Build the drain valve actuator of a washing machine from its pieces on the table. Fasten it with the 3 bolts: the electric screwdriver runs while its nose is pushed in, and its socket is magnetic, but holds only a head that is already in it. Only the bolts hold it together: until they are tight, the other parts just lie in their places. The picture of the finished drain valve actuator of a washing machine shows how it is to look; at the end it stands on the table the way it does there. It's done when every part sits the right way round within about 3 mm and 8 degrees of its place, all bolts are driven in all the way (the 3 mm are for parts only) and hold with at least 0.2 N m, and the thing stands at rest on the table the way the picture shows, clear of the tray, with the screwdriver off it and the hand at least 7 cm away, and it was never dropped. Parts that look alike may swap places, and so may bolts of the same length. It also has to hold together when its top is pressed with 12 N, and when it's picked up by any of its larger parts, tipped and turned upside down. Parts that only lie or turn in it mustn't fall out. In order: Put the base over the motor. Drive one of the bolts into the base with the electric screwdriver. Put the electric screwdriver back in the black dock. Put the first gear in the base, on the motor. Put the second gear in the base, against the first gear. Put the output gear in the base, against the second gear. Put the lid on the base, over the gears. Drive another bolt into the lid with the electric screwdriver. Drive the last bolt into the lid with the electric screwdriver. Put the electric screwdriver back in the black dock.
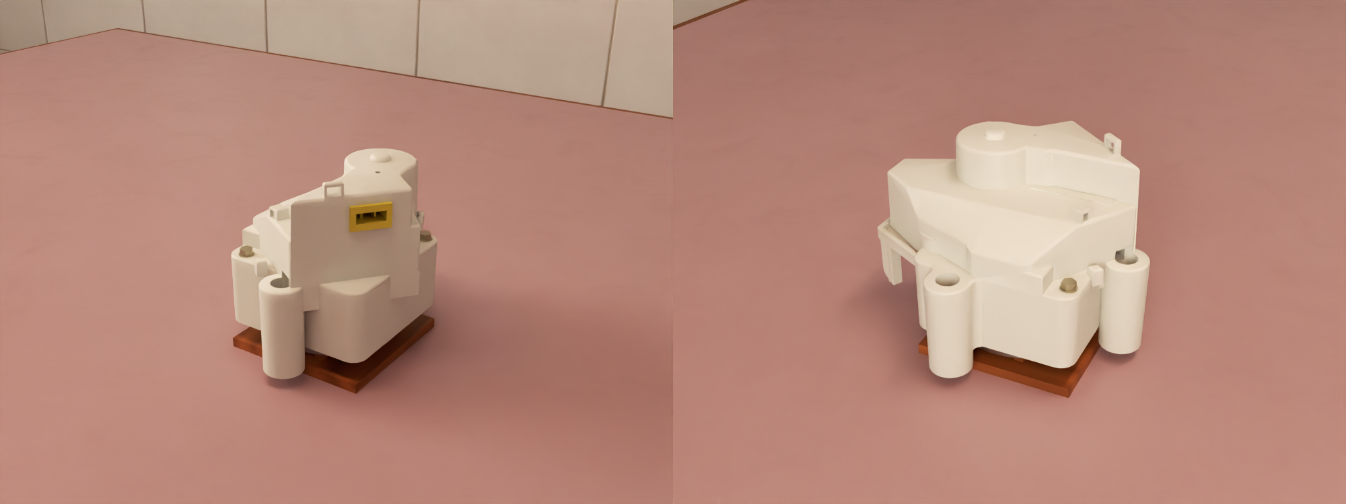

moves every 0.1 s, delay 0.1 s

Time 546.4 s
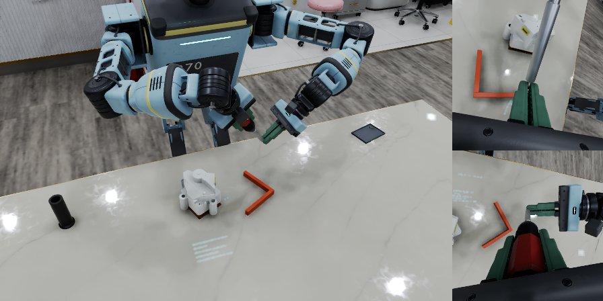C543 R513649442537580548570442542034e423627441 L528682461431569478449475582003e610631536

R501500500
R500499501
hold
hold
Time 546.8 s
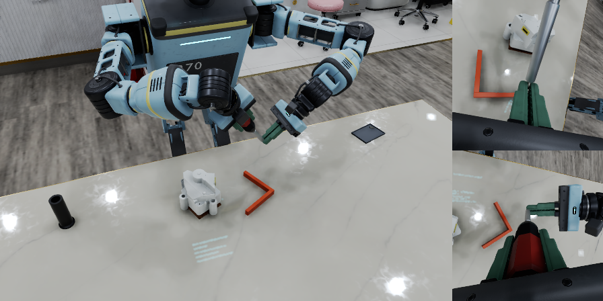C543 R514649442537579548570442542034e424627441 L529682461431569478449475582003e610631536

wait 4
R500499500
R500498500
hold
R500498500
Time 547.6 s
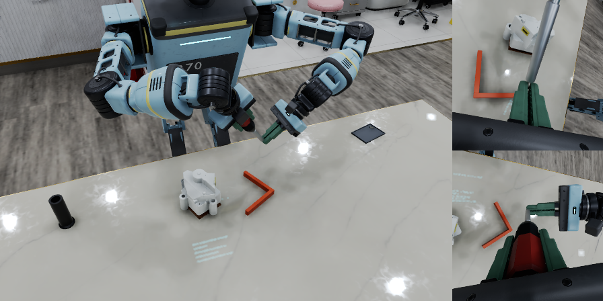C543 R513649442537580548570442542034e424627441 L528682461431569478449475582003e610631536

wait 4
R501502502
R502504503
R501504502
R501503502
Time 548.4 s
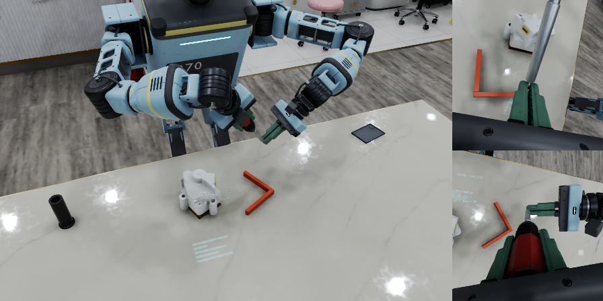C543 R514649442537580548570442542034e424627442 L529682461431569479449475582003e610631536

hold
R501502503
R502503503
R502503502
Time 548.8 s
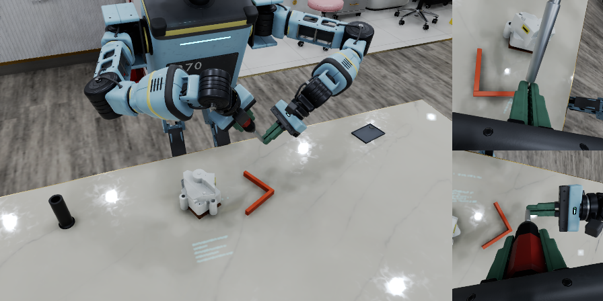C543 R514650442537580548570442542034e424627441 L529683461431570479449474582003e610631536

hold
R501503502
hold
hold
